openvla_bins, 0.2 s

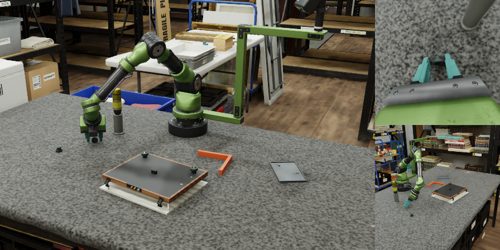R -373 49 1797, -11 54 84, 99 -5 16, 38. Camera 731, 1 -93 -36

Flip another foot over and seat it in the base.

128 130 129 145 127 130 104
